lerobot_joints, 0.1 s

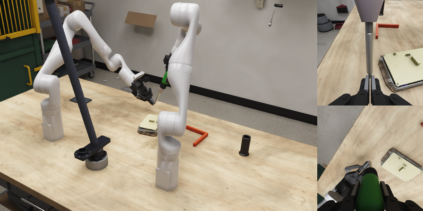R joints 20 30 0 81 -23 63 -56, 537 -42 256, 1 38 -92, -72 -64 -27, 36. L joints -19 59 -35 100 -48 35 131, 535 56 86, 0 -82 -58, -100 0 0, 2. Camera -912 -861 917, 77 46 -45, 52 -85 2
{"right_j1.pos": 19.9, "right_j2.pos": 29.8, "right_j3.pos": 0.4, "right_j4.pos": 80.6, "right_j5.pos": -23.4, "right_j6.pos": 63.4, "right_j7.pos": -56.1, "right_grip.pos": 42, "left_j1.pos": -19.1, "left_j2.pos": 59.0, "left_j3.pos": -34.8, "left_j4.pos": 99.9, "left_j5.pos": -47.7, "left_j6.pos": 35.5, "left_j7.pos": 131.0, "left_grip.pos": 2}

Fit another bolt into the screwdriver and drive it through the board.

{"right_j1.pos": 19.4, "right_j2.pos": 29.8, "right_j3.pos": -0.7, "right_j4.pos": 80.7, "right_j5.pos": -22.8, "right_j6.pos": 63.0, "right_j7.pos": -52.0, "right_grip.pos": 30, "left_j1.pos": -19.1, "left_j2.pos": 58.9, "left_j3.pos": -35.0, "left_j4.pos": 99.9, "left_j5.pos": -47.8, "left_j6.pos": 35.6, "left_j7.pos": 131.1, "left_grip.pos": 0}
